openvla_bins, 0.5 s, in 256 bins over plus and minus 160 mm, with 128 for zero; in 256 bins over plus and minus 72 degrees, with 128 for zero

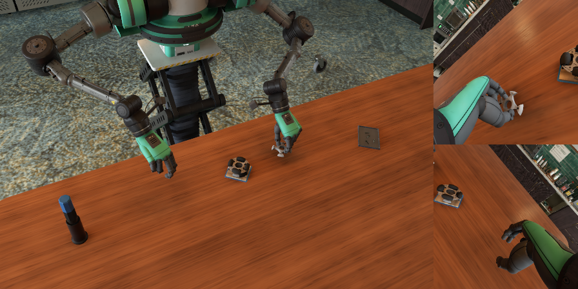R -166 73 1242, -2 71 70, 73 49 -48, 40, tips 15 19 124, 24 74 125, 7 75 125, -10 40 66, -21 39 60. L 235 10 1440, -2 71 70, -52 -61 60, 15, tips 15 -25 124, 15 -65 125, 6 -45 62, -10 -43 56, -22 -42 50. Base. Camera 1810, 2 -71 -70

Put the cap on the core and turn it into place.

128 128 128 128 128 128 107 128 128 128 128 128 128 128 128 128 128 128 128 128 128 128 89 113 84 128 130 130 0 127 128 128 128 128 128 128 128 128 128 128 128 128 128 128 128 128 128
